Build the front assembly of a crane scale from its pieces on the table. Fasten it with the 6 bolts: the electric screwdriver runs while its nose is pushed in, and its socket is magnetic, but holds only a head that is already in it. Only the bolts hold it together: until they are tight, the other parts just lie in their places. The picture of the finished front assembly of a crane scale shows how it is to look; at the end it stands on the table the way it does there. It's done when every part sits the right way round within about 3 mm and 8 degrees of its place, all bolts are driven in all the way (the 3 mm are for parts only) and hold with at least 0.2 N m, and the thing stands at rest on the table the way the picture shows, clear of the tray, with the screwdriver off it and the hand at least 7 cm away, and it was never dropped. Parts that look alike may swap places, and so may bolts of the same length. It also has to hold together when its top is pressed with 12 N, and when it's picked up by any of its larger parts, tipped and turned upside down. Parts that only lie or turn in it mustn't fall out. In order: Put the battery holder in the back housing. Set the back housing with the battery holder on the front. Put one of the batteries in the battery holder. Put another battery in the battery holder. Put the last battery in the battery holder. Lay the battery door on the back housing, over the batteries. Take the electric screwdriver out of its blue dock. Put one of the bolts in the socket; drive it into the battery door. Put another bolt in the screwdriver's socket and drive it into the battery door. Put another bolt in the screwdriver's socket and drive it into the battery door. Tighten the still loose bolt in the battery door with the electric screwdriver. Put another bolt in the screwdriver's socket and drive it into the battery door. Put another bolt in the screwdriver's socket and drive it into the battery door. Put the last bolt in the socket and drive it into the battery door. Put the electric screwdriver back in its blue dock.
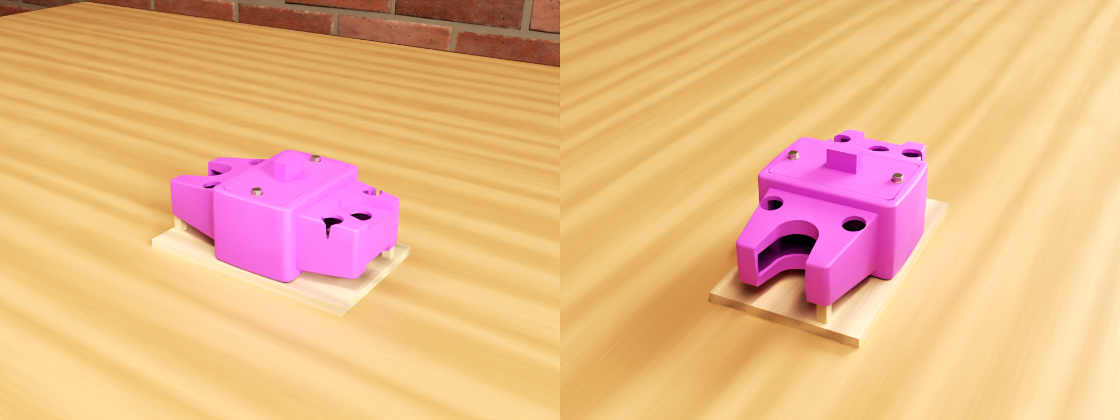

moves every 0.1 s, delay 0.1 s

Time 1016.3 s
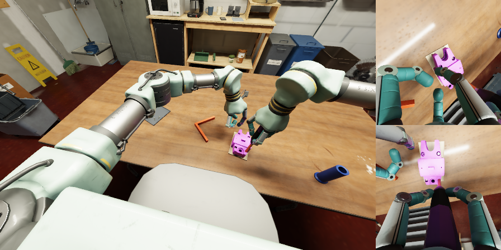C550 R565602318499600501555501417026t500481645i520512645m482509644e624542280 L560619348538590480587458474009t500500647i516491609m484490608e473560335

hold
hold
hold
hold
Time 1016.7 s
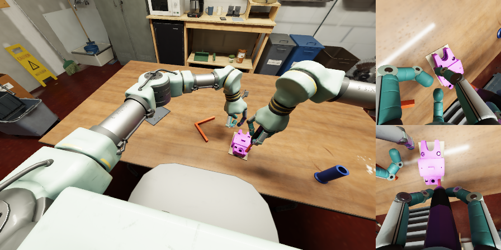C550 R565602318499600501555501417026t500481645i520512645m482509644e624542280 L560619348538590480587458474009t500500647i516491608m484490608e473560335

hold
hold
hold
hold
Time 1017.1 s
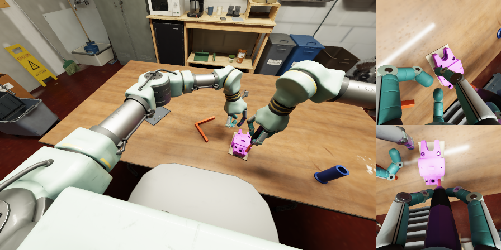C550 R565602318499600501555501417026t500481645i520512645m482509644e624542280 L560619348538590480587458474009t500500647i516491609m484490608e473560335

hold
hold
hold
hold
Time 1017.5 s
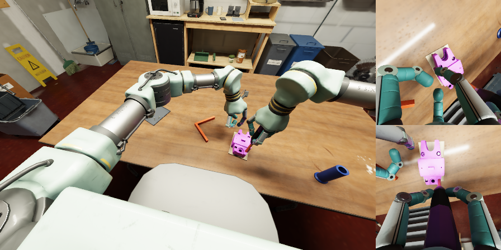C550 R565602318499600501555501417026t500481645i520512645m482509644e624542280 L560619348538590480587458474009t500500647i516491609m484490608e473560335

hold
hold
hold
hold
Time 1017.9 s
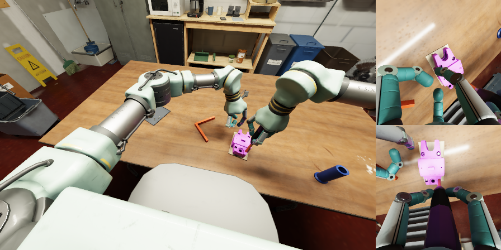C550 R565602318499600501555501417026t500481645i520512645m482509644e624542280 L560619348538590480587458474009t500500647i516491609m484490608e473560335

hold
hold
hold
hold
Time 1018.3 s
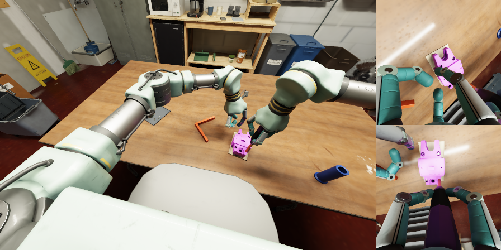C550 R565602318499600501555501417026t500481645i520512645m482509644e624542280 L560619348538590480587458474009t500500647i516491609m484490608e473560335

hold
hold
hold
hold
